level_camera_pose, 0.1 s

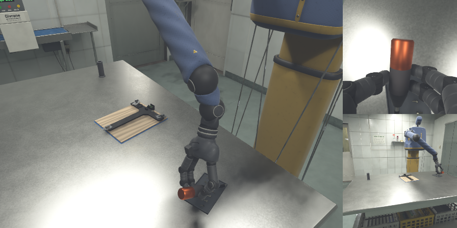R 80 596 482, -16 90 -41, -64 22 74, 28, tips 0 -26 176, 15 24 178, -15 23 178. Base. Camera 669, 0 54 84, 100 0 0
R520649371484590459436522574028t500500500i500500500m500500500 B500500500

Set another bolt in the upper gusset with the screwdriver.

R520649371494585447434536566013t500520492i500486496m500484495
